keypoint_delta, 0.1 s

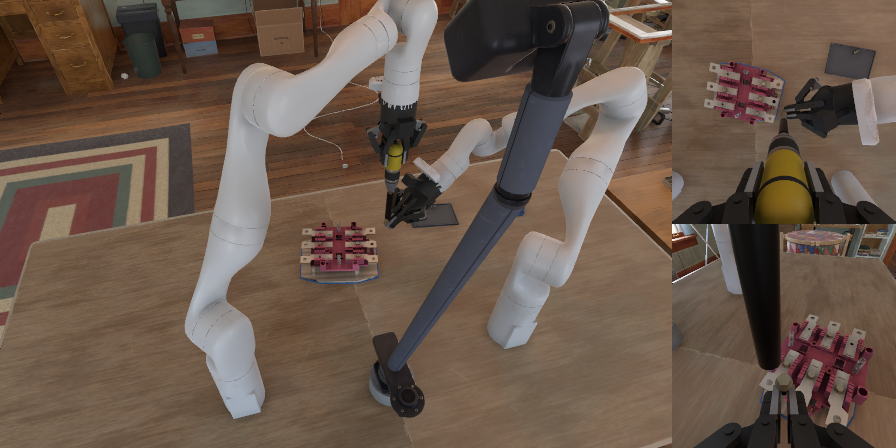R 143 829 834, -72 56 -41, -49 0 87, 5. L 125 601 814, 0 100 1, 97 0 25, 35. Camera 989, -1 71 70, 100 1 0

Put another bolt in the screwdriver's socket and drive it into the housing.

R500498499498501505503501497 L500499500466500491534500509
